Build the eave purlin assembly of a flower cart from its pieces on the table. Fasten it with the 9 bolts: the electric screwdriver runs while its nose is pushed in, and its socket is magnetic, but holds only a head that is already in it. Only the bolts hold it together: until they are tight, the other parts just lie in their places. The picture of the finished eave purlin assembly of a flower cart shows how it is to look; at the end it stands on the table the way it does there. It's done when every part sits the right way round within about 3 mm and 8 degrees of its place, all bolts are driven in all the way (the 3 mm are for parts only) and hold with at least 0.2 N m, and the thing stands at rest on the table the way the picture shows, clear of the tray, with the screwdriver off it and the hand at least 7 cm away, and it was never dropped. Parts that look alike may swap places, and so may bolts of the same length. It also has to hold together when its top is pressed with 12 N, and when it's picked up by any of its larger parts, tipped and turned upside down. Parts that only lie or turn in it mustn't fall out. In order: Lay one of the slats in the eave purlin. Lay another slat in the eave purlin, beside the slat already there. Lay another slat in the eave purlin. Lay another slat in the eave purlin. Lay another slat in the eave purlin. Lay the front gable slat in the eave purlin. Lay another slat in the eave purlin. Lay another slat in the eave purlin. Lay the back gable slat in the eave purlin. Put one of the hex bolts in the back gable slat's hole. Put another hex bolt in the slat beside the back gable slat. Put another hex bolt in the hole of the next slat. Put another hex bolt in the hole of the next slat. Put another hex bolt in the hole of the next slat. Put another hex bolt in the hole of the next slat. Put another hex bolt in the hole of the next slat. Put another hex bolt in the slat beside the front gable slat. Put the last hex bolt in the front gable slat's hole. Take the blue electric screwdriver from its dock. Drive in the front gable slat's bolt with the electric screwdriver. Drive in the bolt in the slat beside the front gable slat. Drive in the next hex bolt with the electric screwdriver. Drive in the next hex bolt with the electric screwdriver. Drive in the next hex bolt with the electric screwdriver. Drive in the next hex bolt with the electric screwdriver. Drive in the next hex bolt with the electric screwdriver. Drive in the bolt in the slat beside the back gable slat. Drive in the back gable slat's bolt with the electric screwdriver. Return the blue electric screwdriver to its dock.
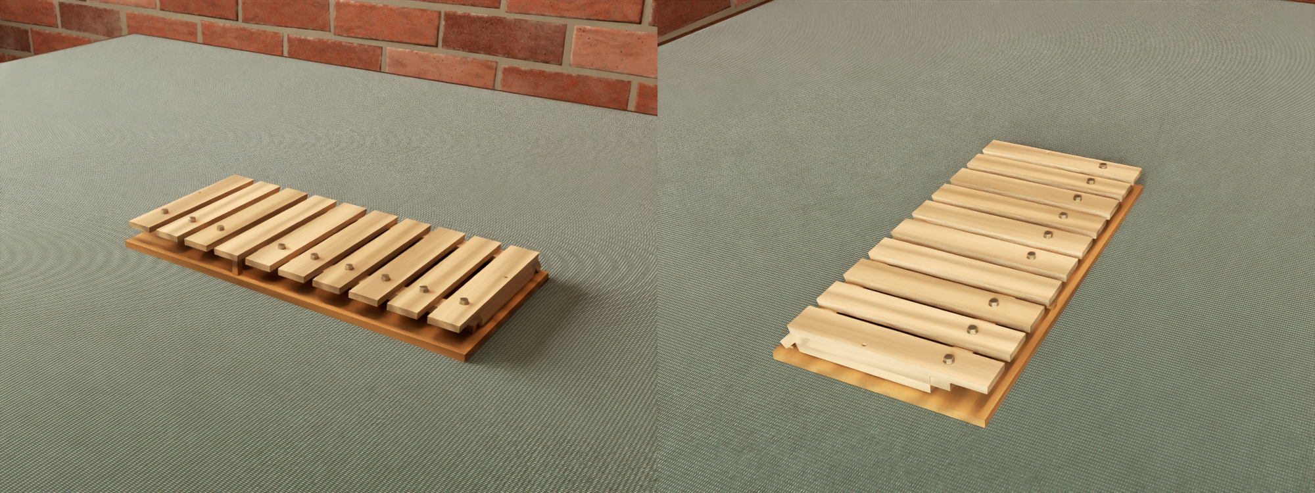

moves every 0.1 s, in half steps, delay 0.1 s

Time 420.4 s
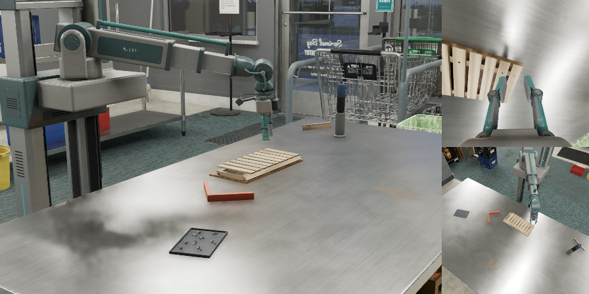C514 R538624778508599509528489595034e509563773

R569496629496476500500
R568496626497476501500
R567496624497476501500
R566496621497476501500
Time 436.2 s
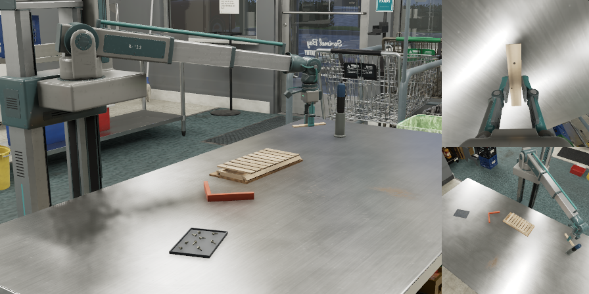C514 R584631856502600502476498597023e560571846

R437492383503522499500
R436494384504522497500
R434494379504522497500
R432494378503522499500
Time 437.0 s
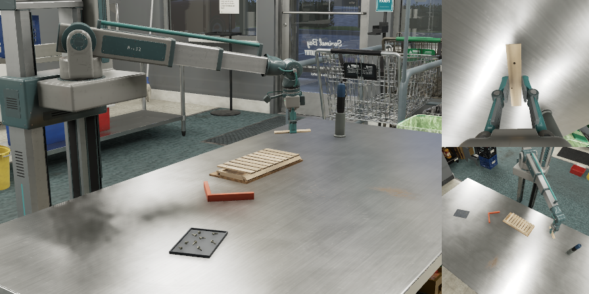C514 R563629817505600506501494600023e536568809

R431496382504522500500
R434498384504522500500
R432498383504522500500
R432498380503522499500
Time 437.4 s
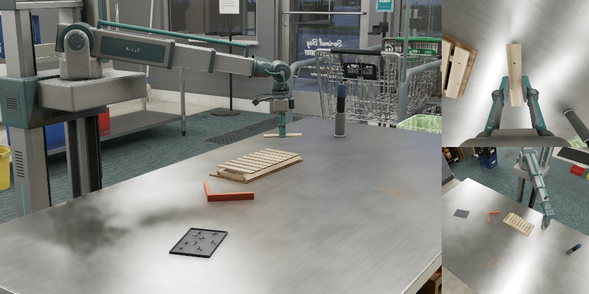C514 R552628798506600508513492599023e524567791

R432500378503522499500
R432500378503522499500
R430498379504522500500
R427496380504522500500
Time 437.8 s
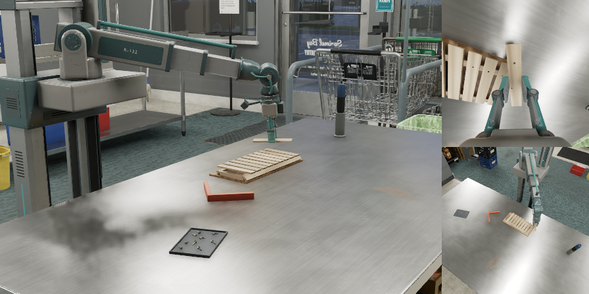C514 R541628779508599509525489596023e512567773

R426496377504522500500
R427500376504524500500
R429504372504524500500
R429506372504522502500
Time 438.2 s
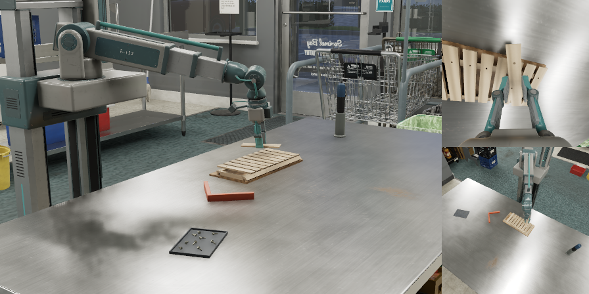C514 R529628759509599511537486592023e500566756

R428506374504522502500
R428508378504522502500
R428512383504522500500
R430514388504522500500
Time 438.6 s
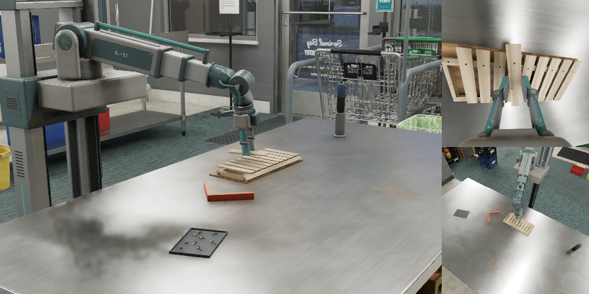C514 R517629738510599513548484586023e488567739

R435512395504520502500
R445510407504518502500
R455510423502514501500
R467512440502512501500
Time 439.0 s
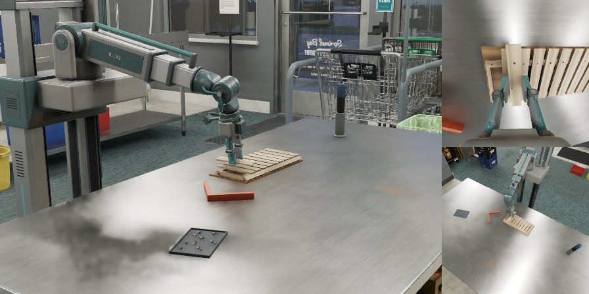C514 R507631721512598515558481580023e479569724

R479512461
R489510477
hold
hold
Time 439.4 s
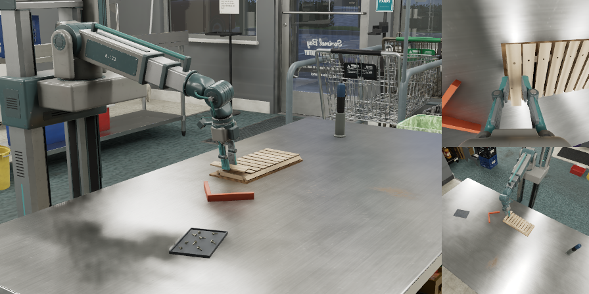C514 R502633713512598515562481576023e475570717

hold
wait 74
R503504499
R503510499
R504512500
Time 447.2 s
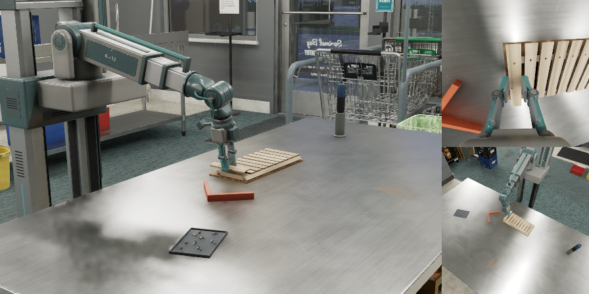C514 R502633713512598515562481576023e475570717

R502510501
R502508501
R500508500
hold
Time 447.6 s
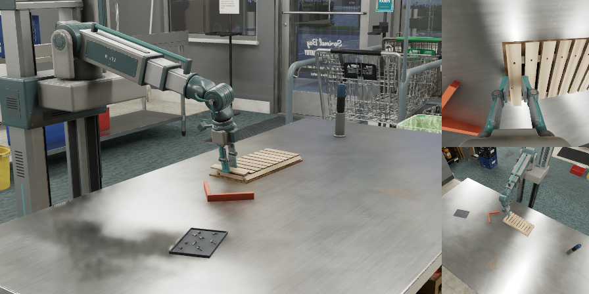C514 R503635713512598515562481576023e475572716

R502504501
hold
hold
hold
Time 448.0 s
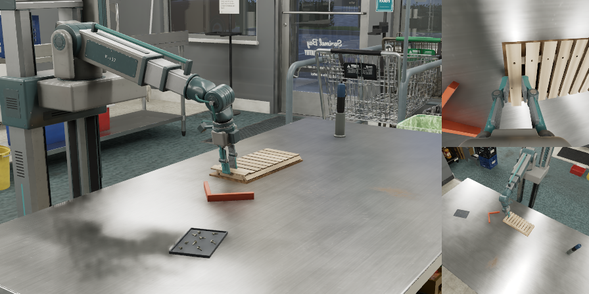C514 R503635713512598515562481576023e475573716

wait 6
R500500500500500500515
R500500500500500500506
hold
hold
hold
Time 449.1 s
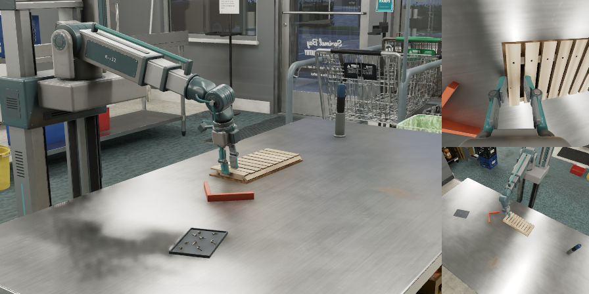C514 R503635713512598515562481576037e476572716

hold
hold
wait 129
R502490501
R503482499500502500479
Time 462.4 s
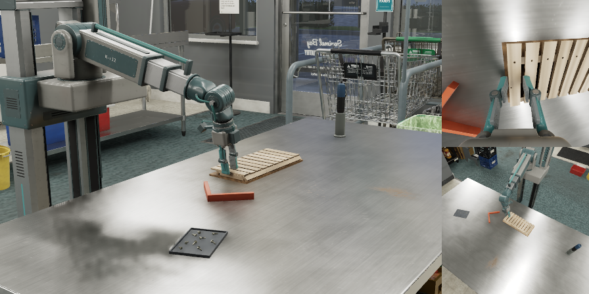C514 R503635713512598515562481576029e476572716

R512482490496502503500
R520488481492502507500
R528498474488502510500
R533502474486502511500
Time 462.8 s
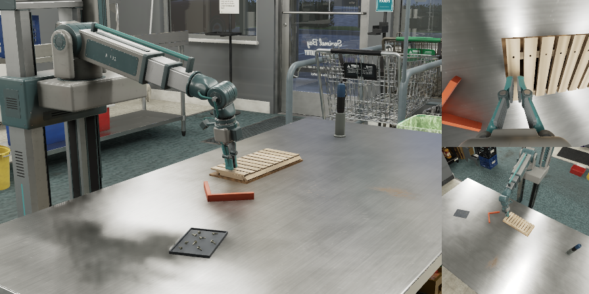C514 R505633711510599512563484576007e477570716

R533504474486502511500
R532502475486502511500
R533502474488502512500
R532500475488502510500
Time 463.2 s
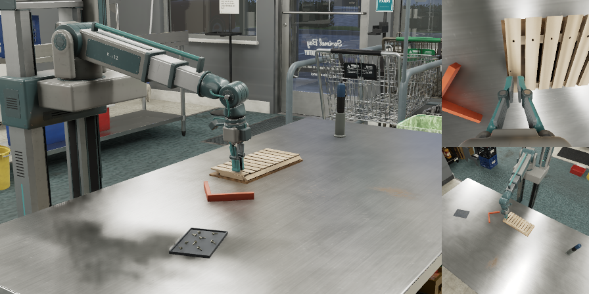C514 R510633707504600505564494576007e485570716

R525500481490502506500
hold
hold
hold
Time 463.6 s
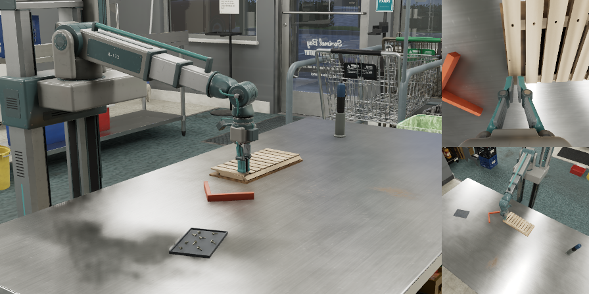C514 R514633704500600500565500576007e492571715

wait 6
R500502500
R500506500
hold
R500506500
R500504500
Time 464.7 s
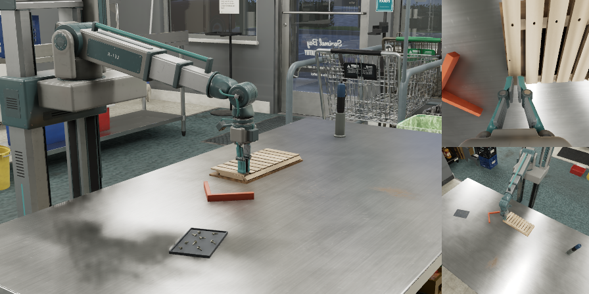C514 R514634704500600500565500576007e492571715

R500506500
hold
R500504500
R500500500
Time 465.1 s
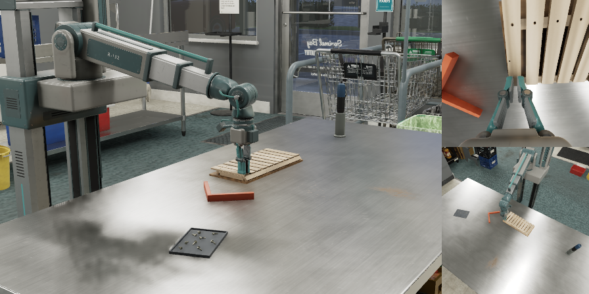C514 R514635704500600500565500576007e492572715

hold
hold
hold
hold
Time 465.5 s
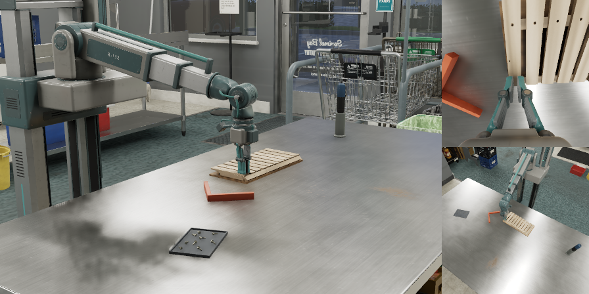C514 R514634704500600500565500576007e492572715

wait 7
R500502500
hold
R501502503
hold
R503502504
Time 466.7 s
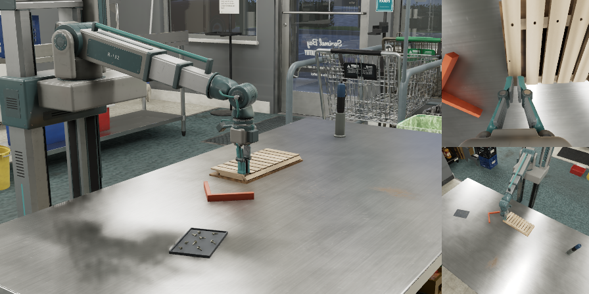C514 R514635704500600500565500576007e492572715

R503502504
hold
R503502504
hold
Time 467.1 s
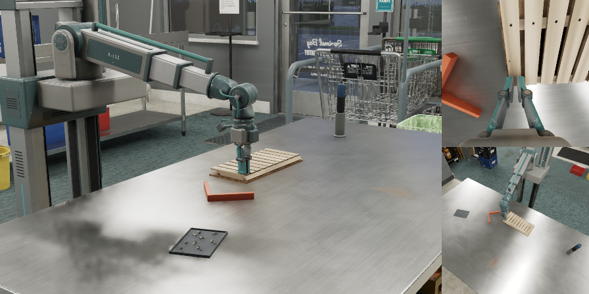C514 R514635705500600500565500576007e492572716

hold
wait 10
R500498500
R499492502500500500523
R499488502
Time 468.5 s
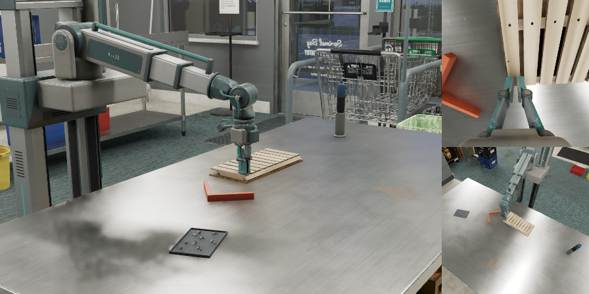C514 R514635705500600500565500576007e492572716

R499486502
R499488502
hold
hold
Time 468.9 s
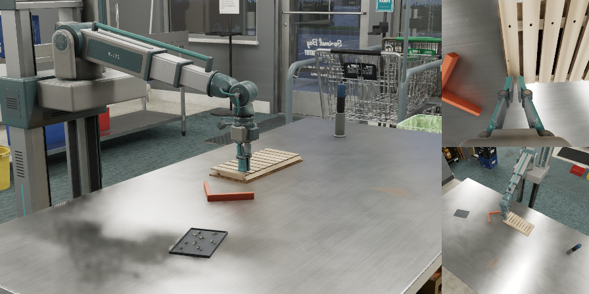C514 R514633705500600500565500576010e492570716

hold
hold
hold
hold
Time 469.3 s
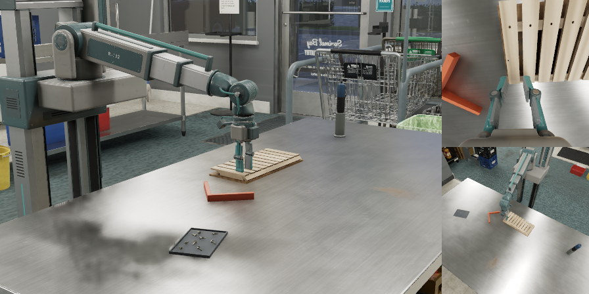C514 R514632705500600500565500576030e492570716

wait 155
R499498497
R499488488500496500500
R497474474500492500500
R490464442500480500500
R485462408500470500500
R477466382500460500500
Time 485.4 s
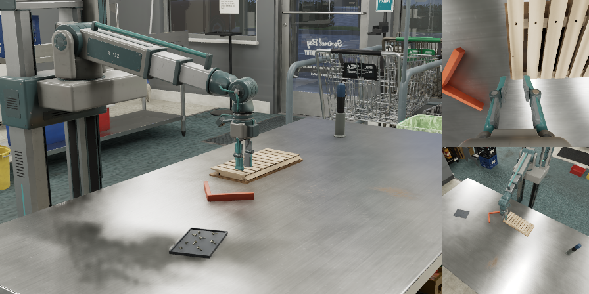C514 R514629702500600500562500578030e492567713

R473470369500456500481
R469476363499454502500
R470480356499452502500
R471486355499452502500
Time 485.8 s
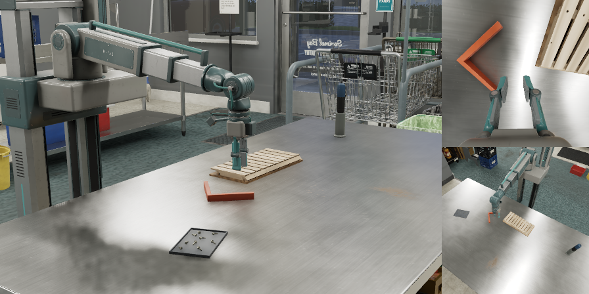C514 R510624682501600500543500590029e489563696

R471490353500452500500
R471492355500452500500
R471494359500452500500
R469496358497452501500
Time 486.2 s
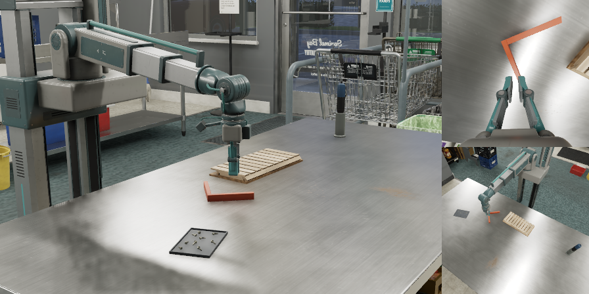C514 R505622658500600500517500599011e487561675

R467498357497452501500
R464502354498452499500
R464508354500452500500
R466512355500452500500
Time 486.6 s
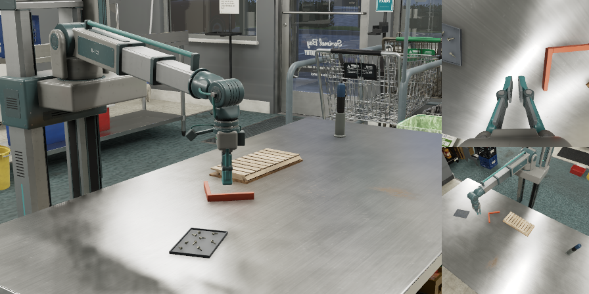C514 R500622636500600500490500600011e483561654

R469516358499454502500
R473518367498456499500
R479520379498460499500
R483524398498466499500
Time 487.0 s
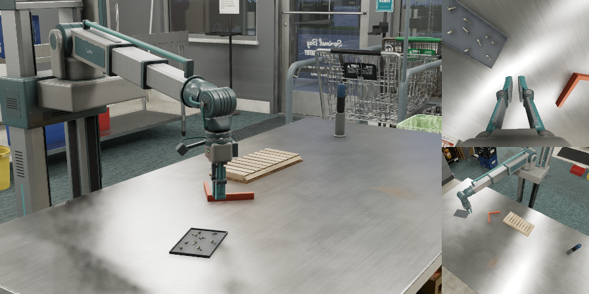C514 R495624613500600500465500594011e480563632

R487526421499474502500
R491524449499482502500
R496518471
hold
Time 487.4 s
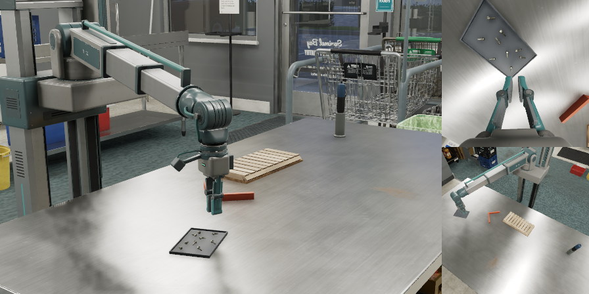C514 R492628598500600500450500587011e479567619

hold
R498502499
R500502500
hold
hold
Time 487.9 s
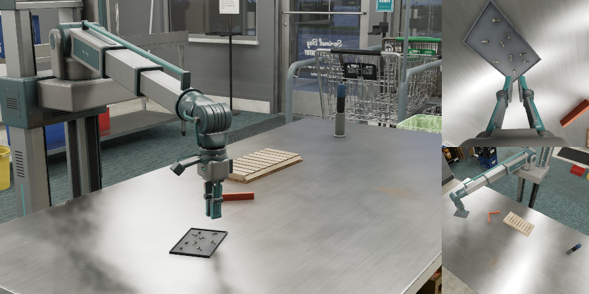C514 R492629597500600500448500586011e479568617

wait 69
R496508498
R494520495501498498500
R491536491
R487546489501496498500
